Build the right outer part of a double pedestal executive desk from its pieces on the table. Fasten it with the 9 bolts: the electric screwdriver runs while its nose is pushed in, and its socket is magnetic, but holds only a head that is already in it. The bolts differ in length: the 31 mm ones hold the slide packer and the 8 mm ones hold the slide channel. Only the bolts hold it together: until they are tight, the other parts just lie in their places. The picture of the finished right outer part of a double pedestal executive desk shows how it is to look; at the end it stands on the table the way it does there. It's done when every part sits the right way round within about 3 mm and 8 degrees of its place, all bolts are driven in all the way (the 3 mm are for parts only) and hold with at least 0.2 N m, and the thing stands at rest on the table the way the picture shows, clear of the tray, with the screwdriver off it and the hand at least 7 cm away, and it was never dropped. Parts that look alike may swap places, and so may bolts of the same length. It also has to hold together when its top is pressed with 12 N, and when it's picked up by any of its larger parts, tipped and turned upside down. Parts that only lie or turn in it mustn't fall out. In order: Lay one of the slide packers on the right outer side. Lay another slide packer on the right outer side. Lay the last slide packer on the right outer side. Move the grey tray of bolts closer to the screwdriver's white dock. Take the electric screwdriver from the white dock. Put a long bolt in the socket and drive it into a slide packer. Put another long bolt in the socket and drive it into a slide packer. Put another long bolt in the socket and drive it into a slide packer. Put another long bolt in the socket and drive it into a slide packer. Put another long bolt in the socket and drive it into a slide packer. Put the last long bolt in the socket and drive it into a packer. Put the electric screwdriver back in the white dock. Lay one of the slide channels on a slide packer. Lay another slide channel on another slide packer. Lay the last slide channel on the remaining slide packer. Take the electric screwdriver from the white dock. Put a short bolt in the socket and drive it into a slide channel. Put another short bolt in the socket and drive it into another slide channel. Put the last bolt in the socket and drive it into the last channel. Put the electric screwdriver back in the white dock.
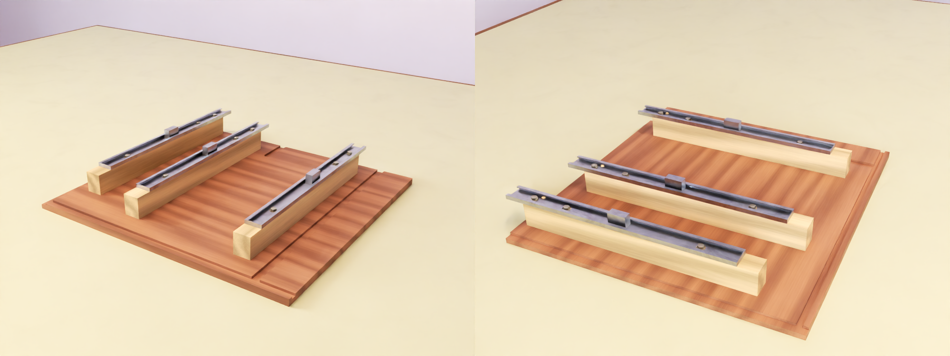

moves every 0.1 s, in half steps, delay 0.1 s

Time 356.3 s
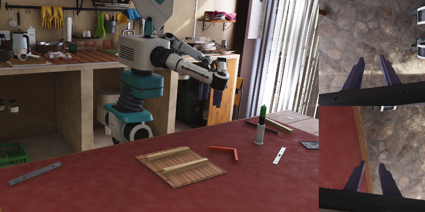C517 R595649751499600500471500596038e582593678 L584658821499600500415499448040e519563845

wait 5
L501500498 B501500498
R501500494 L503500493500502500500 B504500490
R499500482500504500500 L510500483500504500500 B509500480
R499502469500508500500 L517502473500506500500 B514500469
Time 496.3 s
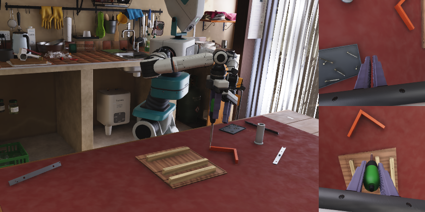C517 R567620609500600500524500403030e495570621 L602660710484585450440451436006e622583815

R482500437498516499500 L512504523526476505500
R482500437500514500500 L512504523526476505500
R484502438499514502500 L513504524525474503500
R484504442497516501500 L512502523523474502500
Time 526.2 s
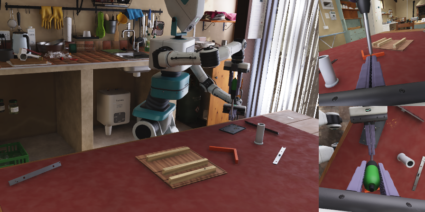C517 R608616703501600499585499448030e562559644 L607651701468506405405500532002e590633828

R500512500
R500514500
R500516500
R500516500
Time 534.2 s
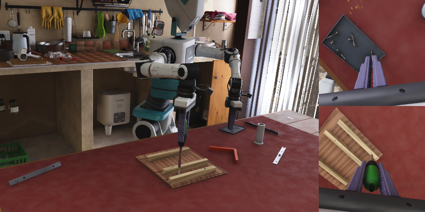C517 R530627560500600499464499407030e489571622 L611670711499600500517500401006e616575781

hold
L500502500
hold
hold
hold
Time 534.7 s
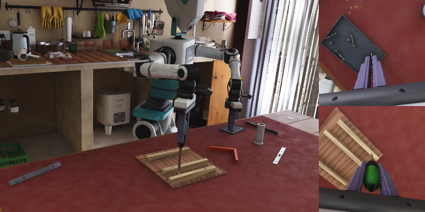C517 R529628560500600499464499407030e489571622 L611671711500600500517500401006e616576781

hold
R502498501
R502500501
hold
R501502503
R501502503
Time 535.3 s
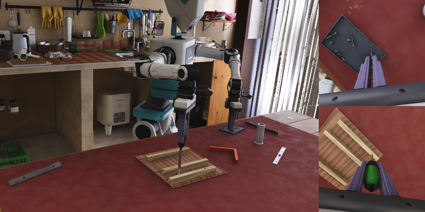C517 R530628560500600499464499407030e489571622 L611671711500600500517500401006e616576781

R500502500
hold
R500500500
R499500502
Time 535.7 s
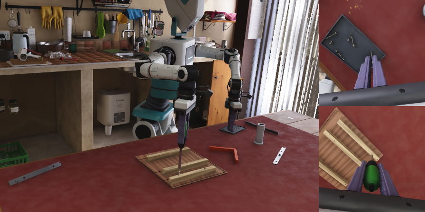C517 R530629560500600499464499407030e489571622 L611671711500600500517500401006e616576781

R499500502
R500502500
hold
R500500500
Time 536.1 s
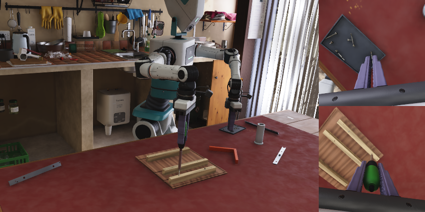C517 R530630560500600499464499407030e489571622 L611671711500600500517500401006e616576781

hold
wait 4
R500500500
R500502500
R499506502
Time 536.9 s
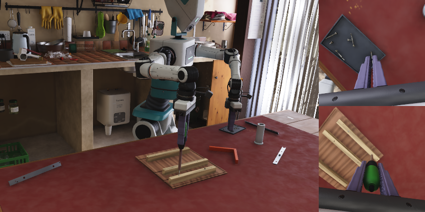C517 R530630560500600499464499407030e489571622 L611671711500600500517500401006e616576781

R499508502499500502500
R500508500
R500510500
R500510500
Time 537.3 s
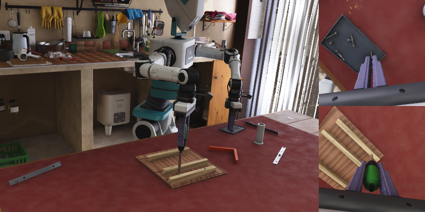C517 R530633560499600499464499407030e489571622 L611671711500600500517500401006e616576781

R498508499
R498506499
R500506500
R500504500
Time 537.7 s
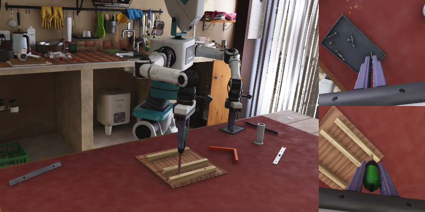C517 R530635560499600499464499407030e488571622 L611671711500600500517500401006e616576781

R500504500
hold
R498502499
hold
R500502500
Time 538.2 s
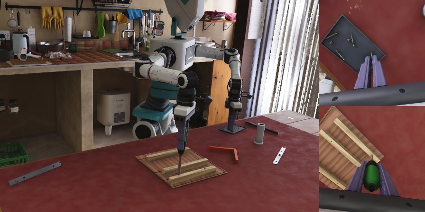C517 R530635560500600499464499407030e489572622 L611671711500600500517500401006e616576781

hold
hold
hold
hold
R497498501
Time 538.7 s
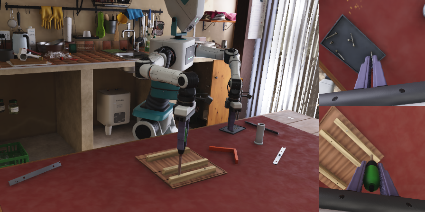C517 R530635560499600499464499407030e489572622 L611671711500600500517500401006e616576781

R499494502499500502500
hold
R502494501
R504496502
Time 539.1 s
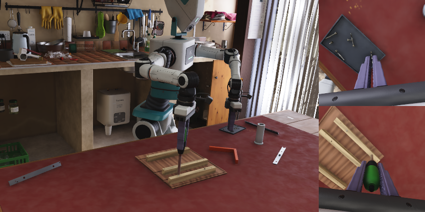C517 R530635560498600499464498407030e488572622 L611671711500600500517500401006e616576781

R502498501
R502500501
R500504500
hold
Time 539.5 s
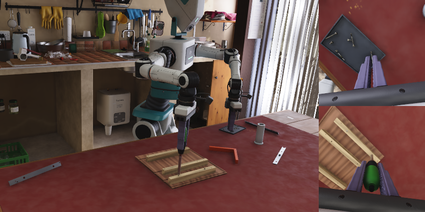C517 R530635560498600499464498407030e489572622 L611671711500600500517500401006e616576781

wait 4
R500500500
R500496500
R499494502
hold
hold
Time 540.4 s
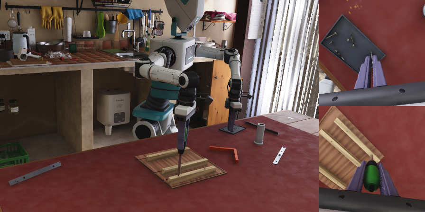C517 R530635560498600499464498407030e488571622 L611671711500600500517500401006e616576781

R502500501
R502502501
R502504501
hold
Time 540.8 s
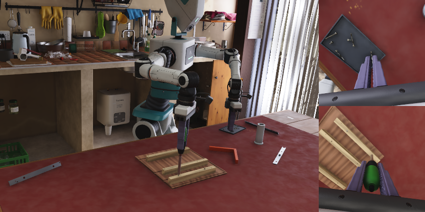C517 R530635560498600499464498407030e488572622 L611671711500600500517500401006e616576781

R500502500500500500500
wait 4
R500504500
R500508500
hold
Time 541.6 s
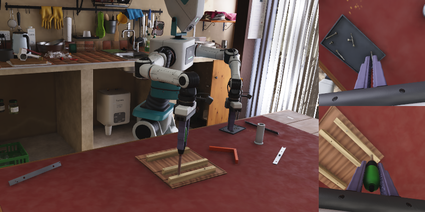C517 R530636560498600498464498407030e488572622 L611671711500600500517500401006e616576781

R500508500500500500500
hold
R501508498
R501508498
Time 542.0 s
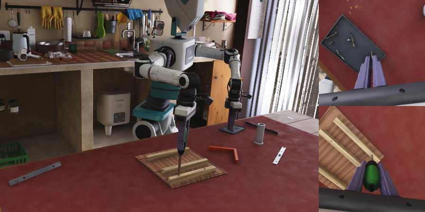C517 R530636560498600498464497407030e488572622 L611671711500600500517500401006e616576781

hold
hold
hold
hold
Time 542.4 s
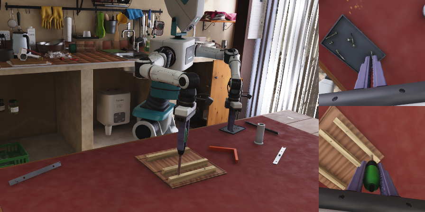C517 R530636560498600498464497407030e488572622 L611671711500600500517500401006e616576781

hold
hold
R500508500
hold
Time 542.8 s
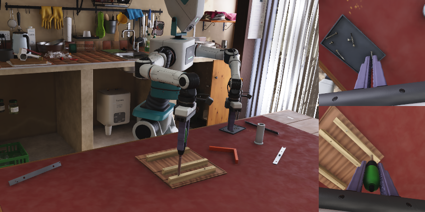C517 R530636561498600498464497407030e488572622 L611671711500600500517500401006e616576781

R501508498
R501508498
hold
R500508500
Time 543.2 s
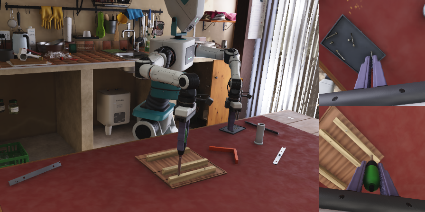C517 R530637560498600498464497407030e488572622 L611671711500600500517500401006e616576781

R500510500
hold
hold
hold
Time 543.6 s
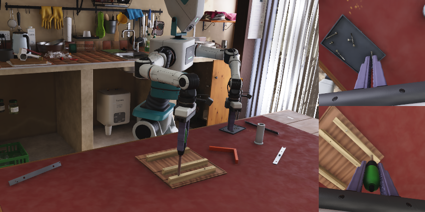C517 R530637561498600498464497407030e488572622 L611671711500600500517500401006e616576781

hold
R501510498
hold
hold
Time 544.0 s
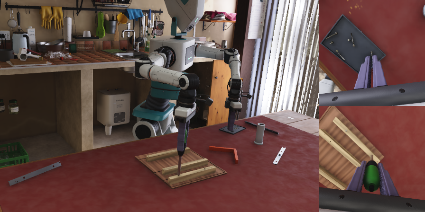C517 R530637560498600498464497407030e488572622 L611671711500600500517500401006e616576781

hold
hold
hold
hold
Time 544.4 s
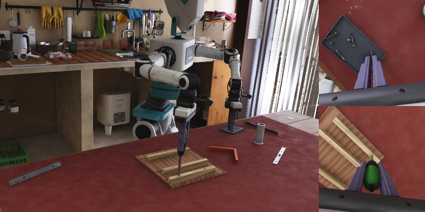C517 R530637560498600498464497407030e488572622 L611671711500600500517500401006e616576781

hold
hold
hold
R500508500
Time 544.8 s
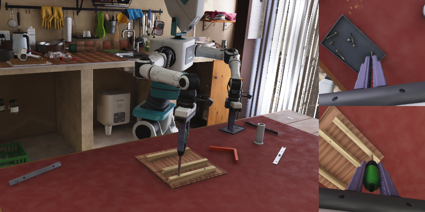C517 R530637560498600498464497407030e488572622 L611671711500600500517500401006e616576781

hold
hold
hold
hold
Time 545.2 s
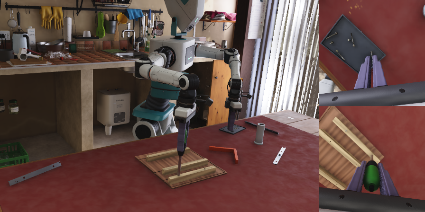C517 R530637561498600498464497407030e488572622 L611671711500600500517500401006e616576781

R501508498
hold
L500504500500502500500
R500508500 L500508500
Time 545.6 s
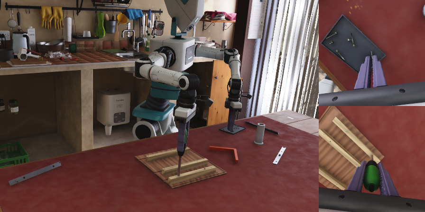C517 R530637560498600498464497407030e488572622 L611671711500600500516500401006e616576781

L500510500500502500500
L500510500500502500500
R501508498 L503508499
R501510498 L503508499
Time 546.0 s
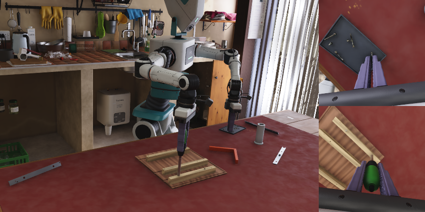C517 R530638560498600498464497407030e488572622 L611673711500600499515499401006e616577781

L502510501
L502508501500500500497
hold
hold
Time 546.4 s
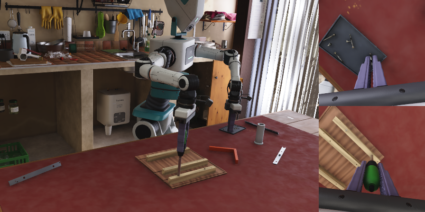C517 R530638560498600498464497407030e488572622 L611674711500600499515499401005e616577781

L501504498500500500507
R500510500 L500504500502500501497
hold
hold
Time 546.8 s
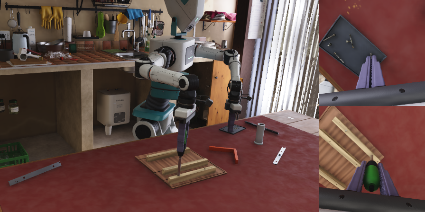C517 R530638560498600498464497407030e488572622 L611674711500600500515500401002e616577781

L500504500500500500507
hold
hold
hold
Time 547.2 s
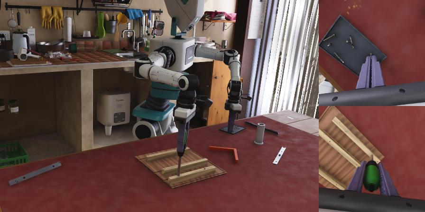C517 R530638560498600498464497407030e488572622 L611674711500600499515499401002e616577781

hold
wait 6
R504508506494500504500
R511502518480500511500
R515502529470500517500
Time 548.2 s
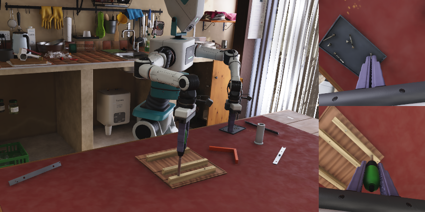C517 R531638562495600493464492407030e484571623 L611674711500600499515499401002e616577781

R518508532468500516500
R517514530468502516500
R517516530468502516500
R514498522477500512500
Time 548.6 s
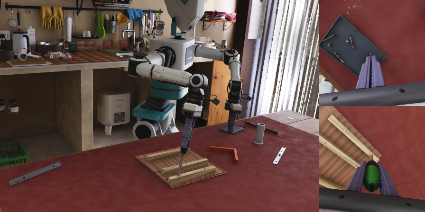C517 R535639569482593468466464413030e481571624 L611674711500600499515499401002e616577781

R507464510491500505500
R502452501
R500472500
hold
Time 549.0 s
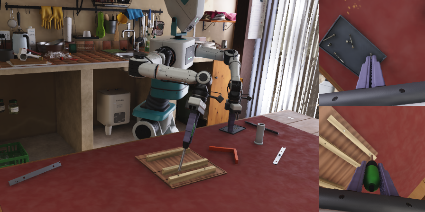C517 R536633571478590462468457416030e481570624 L611674711500600500515500401002e616577781

hold
hold
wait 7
R509500504500498500500 L500492500
R524500511503496499500 L498472499
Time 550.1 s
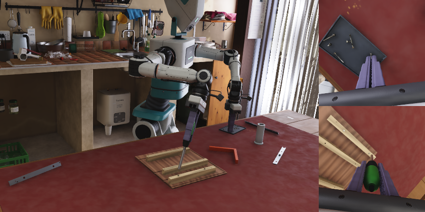C517 R536633571478590462468457416030e481570624 L611674711500600500515500401002e616577781

R537500519504494495500 L499454497497502501500
R546502525504492495500 L498448499495508502500
R555502534507492494500 L500454500492512503500
R561502539510490493500 L500466496488518503500
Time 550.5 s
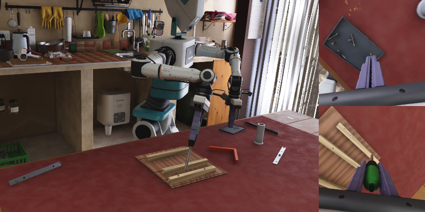C517 R545633576483592464471460413030e486571623 L611664711499600497511497401002e618571785

R566500543510488493500 L499478493483522503500
R570498545510488493500 L497488492480526504500
R569496547508488493500 L498496495479528503500
R566496548507488494500 L499498493478528501500
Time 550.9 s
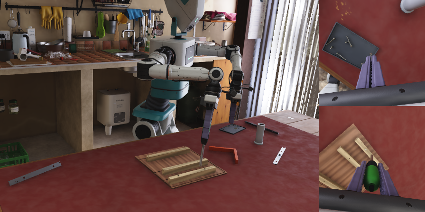C517 R560634585490595470477468408030e494573621 L610660709495599485493484401002e620572793

R563492550509488495500 L499498493476528500500
R562492552510488493500 L498498495476526500500
R559492553509488495500e535498496 L499498493477526498500
R557490554509486495500 L497496492477526498500
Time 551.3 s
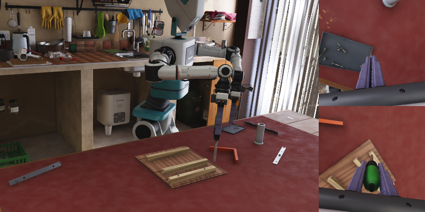C517 R574632596497597475484475404030e503574620 L610659708490595469473467409002e622576803

R554488555509486495500 L496496494475526497500
R552490559509486495500 L498496495476526496500
R554488560506486496500 L498496495476526494500
R553486562506486496500 L499496493475524493500
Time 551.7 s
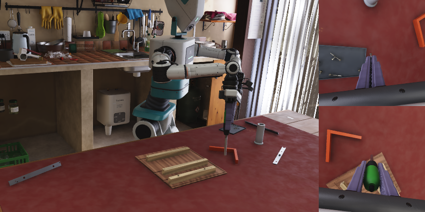C517 R586630609502598481494481402030e511574620 L610658706485588455455453424002e622581811

R551484563508486497500 L501496494475522493500
R545480565508486497500e541494506 L500494496475522493500
R541480565507486499500 L498494495474522490500
R536482565507486499500 L500496496473522488500
